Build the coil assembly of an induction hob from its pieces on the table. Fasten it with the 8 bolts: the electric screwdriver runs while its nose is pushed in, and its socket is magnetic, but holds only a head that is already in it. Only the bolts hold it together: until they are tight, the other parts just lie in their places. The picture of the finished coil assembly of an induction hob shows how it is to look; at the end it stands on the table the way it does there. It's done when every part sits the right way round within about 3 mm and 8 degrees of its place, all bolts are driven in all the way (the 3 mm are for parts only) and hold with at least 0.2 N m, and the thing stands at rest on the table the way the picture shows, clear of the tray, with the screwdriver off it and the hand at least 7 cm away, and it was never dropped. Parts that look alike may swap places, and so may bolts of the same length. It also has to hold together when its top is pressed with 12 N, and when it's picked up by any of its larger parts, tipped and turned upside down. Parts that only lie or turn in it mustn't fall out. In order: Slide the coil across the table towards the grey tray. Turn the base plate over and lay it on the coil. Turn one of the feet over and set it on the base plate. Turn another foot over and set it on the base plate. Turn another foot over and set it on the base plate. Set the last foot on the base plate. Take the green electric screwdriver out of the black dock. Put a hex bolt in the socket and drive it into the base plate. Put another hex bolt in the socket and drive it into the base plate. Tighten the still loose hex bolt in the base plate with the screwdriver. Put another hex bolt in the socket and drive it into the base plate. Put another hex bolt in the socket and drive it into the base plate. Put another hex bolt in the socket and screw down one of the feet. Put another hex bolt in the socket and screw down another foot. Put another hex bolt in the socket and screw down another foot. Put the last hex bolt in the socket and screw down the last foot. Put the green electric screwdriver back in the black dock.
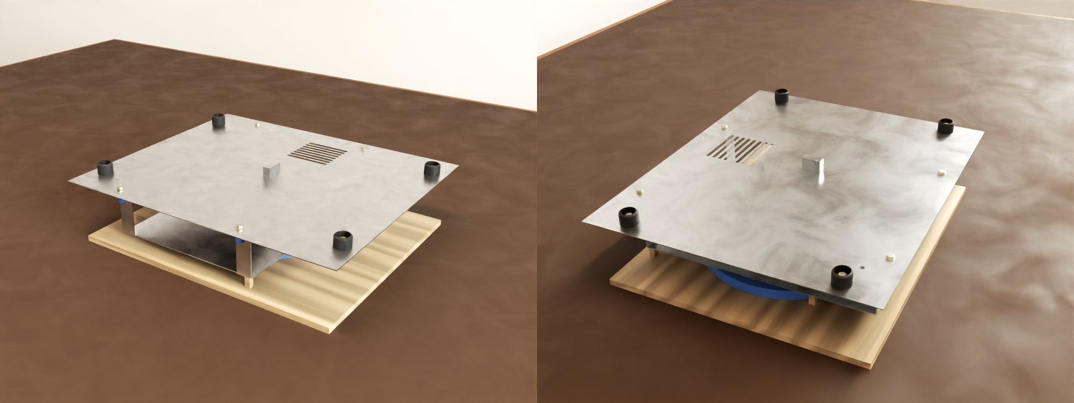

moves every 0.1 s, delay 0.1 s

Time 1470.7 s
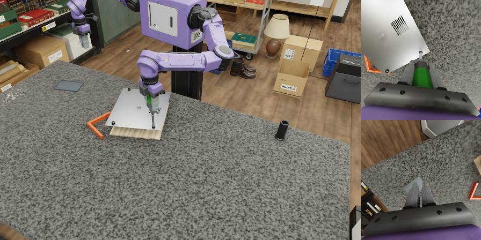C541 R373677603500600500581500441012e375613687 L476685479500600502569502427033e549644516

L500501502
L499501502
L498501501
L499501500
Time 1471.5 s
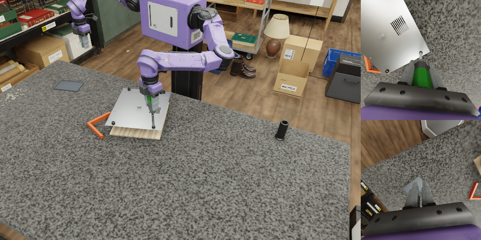C541 R373677603500600500581500441012e375613687 L475685480500600502569501427033e550644516

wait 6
L501502500
L501503500
hold
L500503500
hold
L500503500
L500503500
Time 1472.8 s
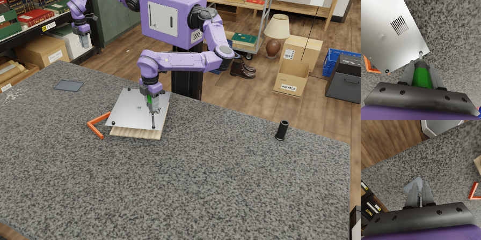C541 R373677603500600500581500441012e375613687 L475685480500600501569501427033e550644516

hold
hold
hold
L501503500
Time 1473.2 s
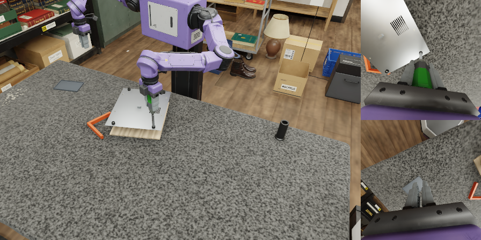C541 R373677603500600500581500441012e375613687 L475685480501600501569501427033e550644516

hold
Le500505501
L500503500
hold
